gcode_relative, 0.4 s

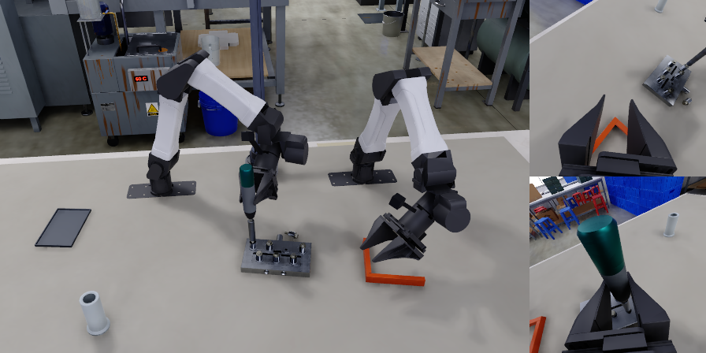R 351 -55 173, 85 -34 -40, -38 -93 -3, 30. L 481 201 110, 29 -72 -64, -93 -37 -1, 40. Camera 1211 -80 847, -81 6 -58, 8 100 -1

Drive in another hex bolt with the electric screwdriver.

T1 G91 G1 X-0.3 Y2.0 Z-1.7 A-0.7 B-0.2 C0.3 S20.4
